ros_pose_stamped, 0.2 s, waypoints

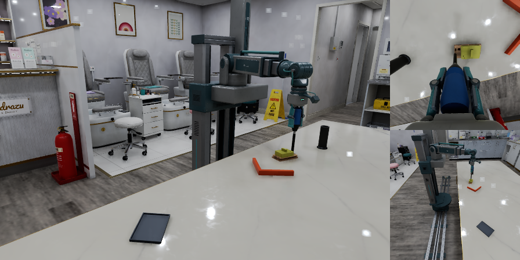R 536 -183 152, 0 0 -100, -32 -95 0, 36. Base. Camera 1037 -1267 425, -70 66 -27, 69 73 0
pose: {position: {x: 0.5361, y: -0.1834, z: 0.1515}, orientation: {x: -0.987, y: 0.163, z: -0.002, w: 0.001}}
gripper: {position: 0.0360}
base: {forward: 0.0000, left: 0.0000, turn_left: 0.000}

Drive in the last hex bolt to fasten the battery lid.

pose: {position: {x: 0.5361, y: -0.1833, z: 0.1467}, orientation: {x: -0.987, y: 0.163, z: -0.002, w: 0.001}}
gripper: {position: 0.0197}
